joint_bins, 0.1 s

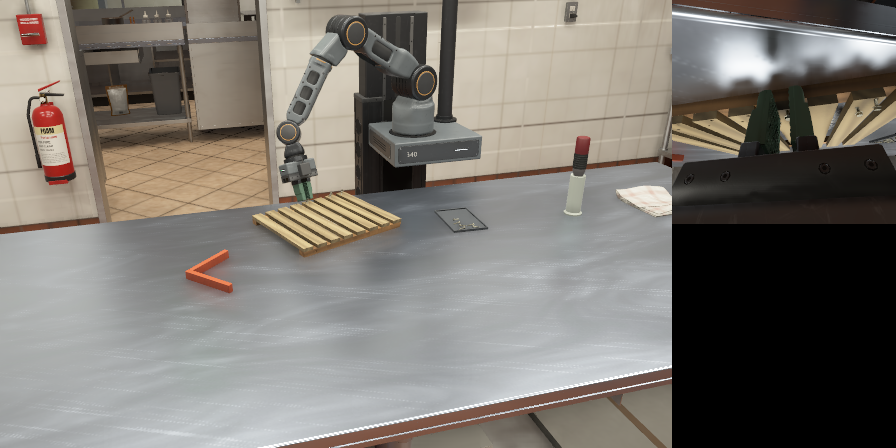R joints 70 50 97 38 40 -122, 288 -423 34, 36 13 -92, -35 94 -1, 13. Torso joints 496. Base. Camera 1879 -716 638, -89 22 -40, 25 97 -2

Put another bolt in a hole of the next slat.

128 128 128 128 128 128 35 128 128 128 128
